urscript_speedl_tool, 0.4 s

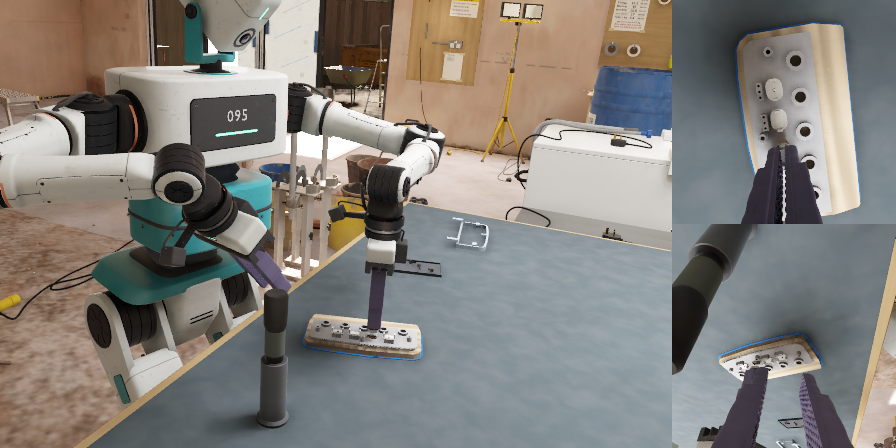R -75 393 842, 42 77 48, -75 0 66, 32. L 102 513 963, 0 100 0, 12 0 99, 4. Base. Camera 566, 2 33 95, 100 -6 0

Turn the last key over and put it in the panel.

speedl(in_tool([0.000, 0.000, 0.000, 0.00, 0.00, 0.00]), a=5) # right
rq_move(191) # right
speedl(in_tool([0.001, -0.001, 0.029, 0.00, 0.00, 0.00]), a=5) # left
rq_move(255) # left
set_base([0.000, 0.000, 0.000])
